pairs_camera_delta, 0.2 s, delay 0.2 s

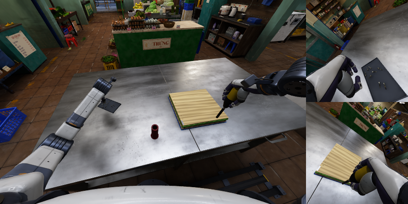R 332 -4 444, 0 67 74, -1 -74 67, 27, tips 16 24 124, 24 66 125, 6 66 125, -10 43 56, -22 42 51. L -358 3 703, -6 65 75, 92 33 -22, 3, tips 18 -34 106, 18 -60 108, 7 -43 74, -10 -40 66, -21 -39 59. Base. Head 0 48. Camera 597, 0 -67 -74

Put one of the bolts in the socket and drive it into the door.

R: position x=+0 y=-1 z=-1 grip=-15 thumb thumb_x=+2 thumb_y=+29 thumb_z=-10 index index_x=-2 index_y=-14 index_z=-4 middle middle_x=+0 middle_y=-12 middle_z=-4 ring ring_x=+0 ring_y=+0 ring_z=+0 little little_x=+1 little_y=-1 little_z=+1 | L: position x=+2 y=+32 z=+31 rotation rx=+0.1 ry=-3.4 rz=-3.7 thumb thumb_x=+0 thumb_y=+0 thumb_z=+0 index index_x=+0 index_y=+0 index_z=+0 middle middle_x=+0 middle_y=+0 middle_z=+0 ring ring_x=+0 ring_y=+0 ring_z=-1 little little_x=+0 little_y=+0 little_z=+0 | base forward=+0 left=+0 turn_left=+0.0
